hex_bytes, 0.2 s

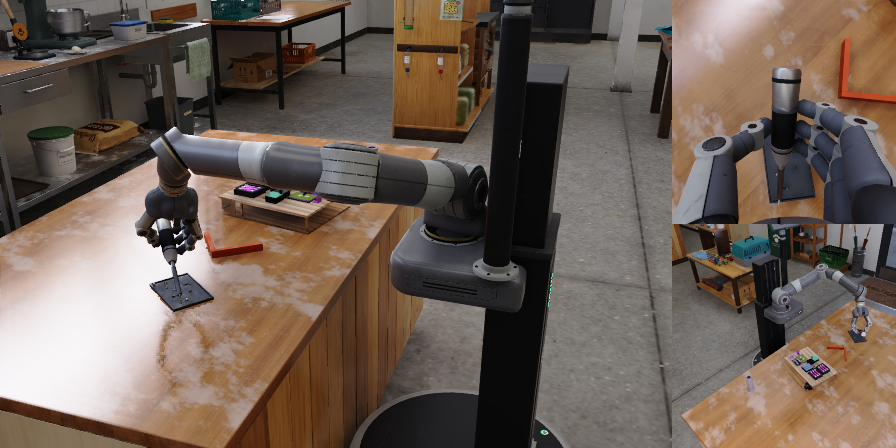R -400 644 1436, -25 87 42, 92 8 39, 28, tips 0 -26 176, 30 25 177, 0 24 178, -30 24 177. Base. Camera 751, -1 39 92, 100 2 0

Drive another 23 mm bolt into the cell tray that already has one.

81B7FB7DC800800800EAC800800800800800800800800800800800800800800800
